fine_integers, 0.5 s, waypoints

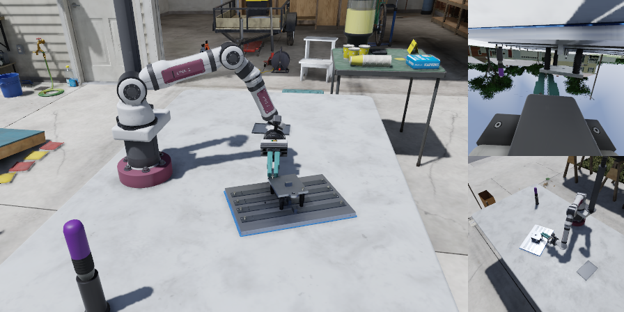R 417 -58 837, 8 -98 -17, 100 8 2, 6. Camera 501 -946 1355, -19 87 -46, 98 20 -3
41672,-5759,83671,12784,13594,-10585,587

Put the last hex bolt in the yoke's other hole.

41702,-5748,83521,12744,13615,-10566,1652
